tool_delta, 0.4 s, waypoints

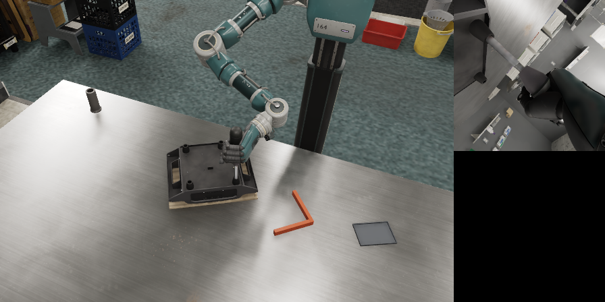R -30 799 781, -99 14 -4, 8 27 -96, 0, tips 36 64 103, 19 34 73, 5 33 74, -9 28 70, -21 27 70. Base. Camera 1010, 0 71 70, 100 -1 0

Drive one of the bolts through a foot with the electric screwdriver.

R503500501500499500500t497510493i501508480m501508477r498513481l499513475 B500500500
